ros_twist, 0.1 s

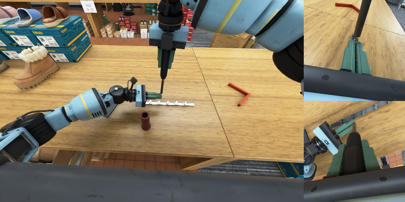R 555 -29 1030, -1 1 -100, -17 -99 -1, 27. L 552 -17 844, 14 -98 -15, -99 -14 0, 2. Base. Camera 203 4 1259, 60 3 -80, 5 -100 0

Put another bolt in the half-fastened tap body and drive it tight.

right_twist: {linear: {x: -0.003, y: 0.007, z: -0.023}, angular: {x: 0.00, y: 0.00, z: 0.00}}
right_gripper: {position: 0.000}
left_twist: {linear: {x: 0.000, y: 0.000, z: 0.000}, angular: {x: 0.00, y: 0.00, z: 0.00}}
left_gripper: {position: 0.000}
cmd_vel: {linear: {x: 0.000, y: 0.000}, angular: {z: 0.00}}
